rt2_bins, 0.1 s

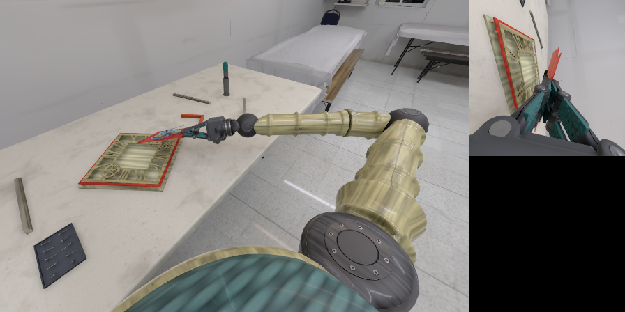R 650 -223 911, 62 77 -16, 39 -12 91, 1. Base. Head -37 45. Camera 115 -49 1314, 57 -42 -71, -60 -80 0

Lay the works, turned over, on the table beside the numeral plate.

0 127 123 130 144 148 125 255 128 128 128 128 128
